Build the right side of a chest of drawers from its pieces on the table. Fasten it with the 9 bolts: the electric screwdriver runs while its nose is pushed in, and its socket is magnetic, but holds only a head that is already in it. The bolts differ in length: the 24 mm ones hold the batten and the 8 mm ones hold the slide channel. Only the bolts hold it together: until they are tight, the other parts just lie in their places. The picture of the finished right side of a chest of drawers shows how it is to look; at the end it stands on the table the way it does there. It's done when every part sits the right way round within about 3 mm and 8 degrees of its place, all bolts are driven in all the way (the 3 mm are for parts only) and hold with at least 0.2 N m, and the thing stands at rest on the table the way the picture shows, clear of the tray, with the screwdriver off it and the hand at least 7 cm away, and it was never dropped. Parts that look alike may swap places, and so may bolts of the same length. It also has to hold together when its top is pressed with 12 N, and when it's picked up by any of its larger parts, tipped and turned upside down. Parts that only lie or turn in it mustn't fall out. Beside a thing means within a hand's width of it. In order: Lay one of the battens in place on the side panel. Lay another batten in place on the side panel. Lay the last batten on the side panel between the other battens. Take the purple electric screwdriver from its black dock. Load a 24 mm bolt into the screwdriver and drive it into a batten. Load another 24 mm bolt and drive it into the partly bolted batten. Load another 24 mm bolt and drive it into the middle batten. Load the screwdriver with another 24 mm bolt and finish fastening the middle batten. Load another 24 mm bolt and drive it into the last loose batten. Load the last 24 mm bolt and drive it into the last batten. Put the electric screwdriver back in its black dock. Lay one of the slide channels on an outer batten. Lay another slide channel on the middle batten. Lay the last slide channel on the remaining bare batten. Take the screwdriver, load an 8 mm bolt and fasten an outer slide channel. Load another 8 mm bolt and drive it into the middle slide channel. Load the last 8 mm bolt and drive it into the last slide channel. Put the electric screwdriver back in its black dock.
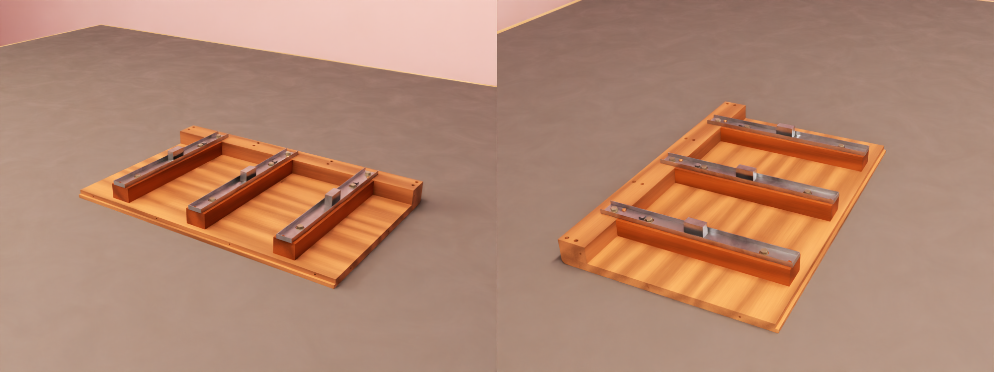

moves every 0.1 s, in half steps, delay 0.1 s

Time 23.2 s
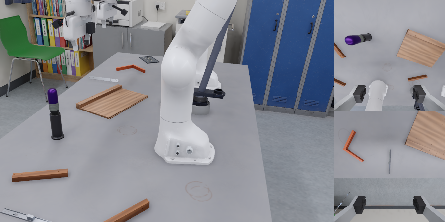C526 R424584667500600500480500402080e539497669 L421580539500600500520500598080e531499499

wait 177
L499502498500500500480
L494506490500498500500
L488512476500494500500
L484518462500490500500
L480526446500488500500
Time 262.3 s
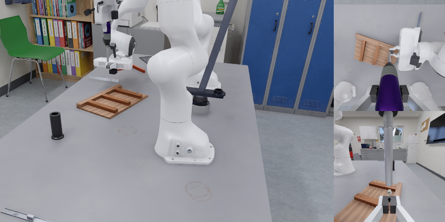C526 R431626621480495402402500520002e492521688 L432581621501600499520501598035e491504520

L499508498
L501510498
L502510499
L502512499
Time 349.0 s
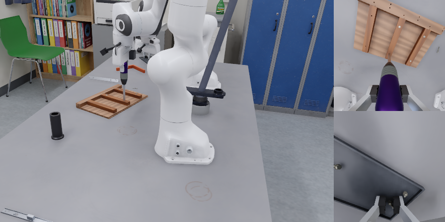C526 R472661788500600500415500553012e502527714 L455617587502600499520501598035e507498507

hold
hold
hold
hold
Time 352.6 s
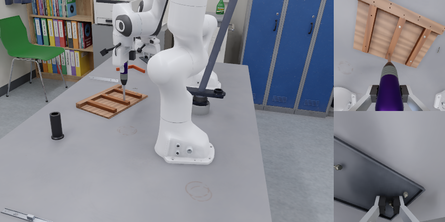C526 R472661788500600500415500553012e502527714 L455618587502600499520500598035e507498507

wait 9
R500500500500500500497
hold
hold
R500500500500500500497
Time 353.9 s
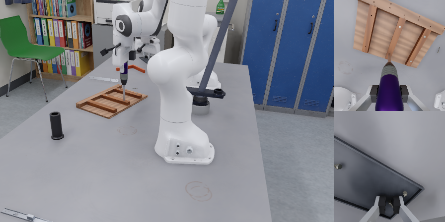C526 R472661788500600500415500553008e502527714 L455618587502600499520500598035e507498507

hold
hold
R500498500
R501492498500500500497
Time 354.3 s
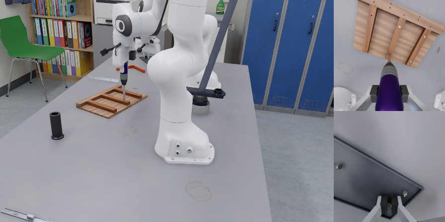C526 R472661788500600500415500553006e502527714 L455618587502600499520500598035e507498507

R497488495
R493488490
R490492485500500500506
R489498480
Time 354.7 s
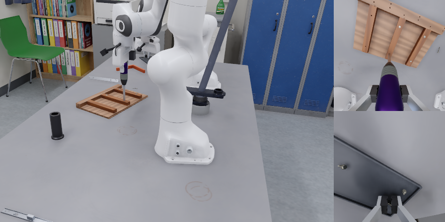C526 R471658787500600500415500553006e502525712 L455618587502600499520500598035e507498507

R493506481
R495512488
R497512495
R499510498
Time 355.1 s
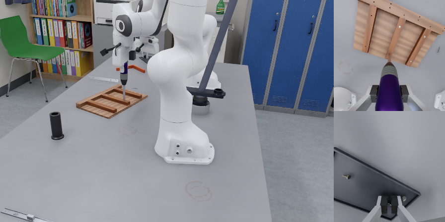C526 R470659784500600500415500553006e502525712 L455618587502600499520500598035e507498507

hold
hold
hold
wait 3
R499500502500500500514
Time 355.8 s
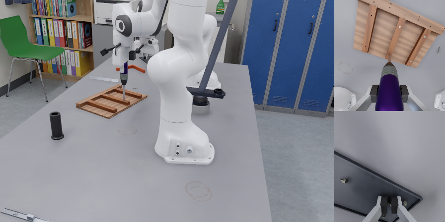C526 R470661783500600500415500553006e501526712 L455618587502600499520500598035e507498507

R500500500500500500506
hold
R500500500
R499498502
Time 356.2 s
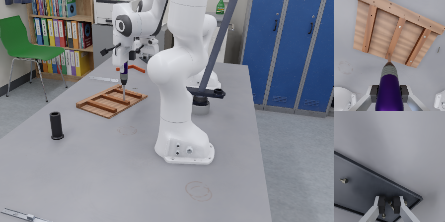C526 R470661783500600500415500553012e501526712 L455618587502600499520500598035e507498507

R499494502
R501486502
R505480505
R507476510
